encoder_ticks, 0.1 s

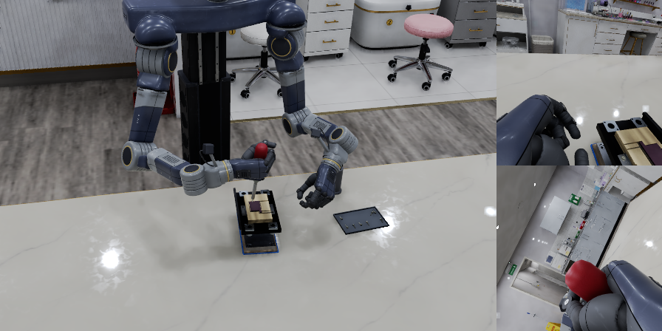R joints 41 27 -55 87 115 -70 21, 425 15 305, -55 81 21, 82 57 -8, 0, tips 35 62 103, 20 35 71, 5 36 68, -9 32 63, -22 31 60. L joints 49 14 -46 94 59 -70 -2, 482 86 124, -11 -71 -69, -97 22 -7, 5, tips 18 -32 106, 18 -62 108, 6 -44 74, -10 -40 66, -21 -39 60. Torso joints 592. Base. Camera 1620 -558 1149, -76 32 -57, 38 93 2
2510,2352,1421,3034,3353,1251,2289,0,35,62,103,20,35,71,5,36,68,-9,32,63,-22,31,60,2607,2208,1523,3123,2723,1253,2026,5,18,-32,106,18,-62,108,6,-44,74,-10,-40,66,-21,-39,60,592,0,0,2048

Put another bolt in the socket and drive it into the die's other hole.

2532,2354,1411,3033,3390,1129,2220,0,34,65,102,22,46,55,6,45,56,-11,43,54,-22,41,49,2605,2231,1507,3135,2745,1225,1893,6,18,-31,106,18,-62,108,6,-44,74,-10,-40,66,-21,-39,59,591,0,0,2048
